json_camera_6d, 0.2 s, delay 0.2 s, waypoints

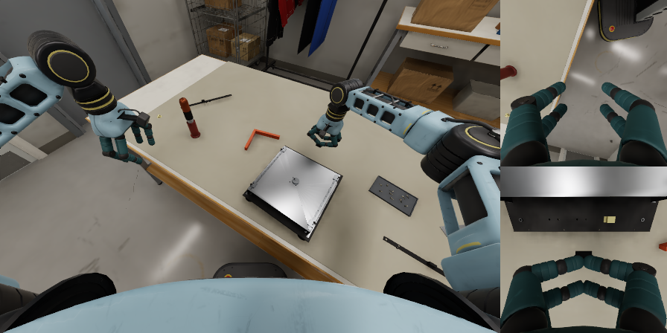R 286 -94 677, 0 57 82, -80 -49 35, 0, tips 19 -7 109, 19 7 109, -19 5 107, -19 -6 107. L -303 -47 451, -1 57 82, -18 81 -56, 50, tips 19 33 131, 19 -33 131, -19 -33 131, -19 33 131. Base. Head 0 55. Camera 595, 0 -57 -82
{"right": {"position": [0.286, -0.094, 0.677], "rotation": [-0.601, 0.658, -0.455, -0.800, -0.492, 0.345], "gripper": 0.000, "thumb": [0.019, -0.007, 0.109], "index": [0.019, 0.007, 0.109], "middle": [-0.019, 0.005, 0.107], "ring": [-0.019, -0.006, 0.107]}, "left": {"position": [-0.303, -0.047, 0.451], "rotation": [0.984, 0.148, -0.095, -0.176, 0.808, -0.562], "gripper": 0.050, "thumb": [0.019, 0.033, 0.131], "index": [0.019, -0.033, 0.131], "middle": [-0.019, -0.033, 0.131], "ring": [-0.019, 0.033, 0.131]}, "base": [0.000, 0.000, 0.000], "head": [-0.001, 0.961]}

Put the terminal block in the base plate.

{"right": {"position": [0.289, -0.077, 0.701], "rotation": [-0.600, 0.659, -0.452, -0.800, -0.492, 0.344], "gripper": 0.000, "thumb": [0.019, 0.000, 0.104], "index": [0.019, -0.001, 0.103], "middle": [-0.019, 0.000, 0.103], "ring": [-0.019, 0.001, 0.103]}, "left": {"position": [-0.303, -0.047, 0.451], "rotation": [0.984, 0.145, -0.100, -0.176, 0.809, -0.560], "gripper": 0.050, "thumb": [0.018, 0.033, 0.131], "index": [0.019, -0.033, 0.131], "middle": [-0.019, -0.034, 0.131], "ring": [-0.019, 0.033, 0.131]}, "base": [0.000, 0.000, 0.001], "head": [-0.011, 0.960]}
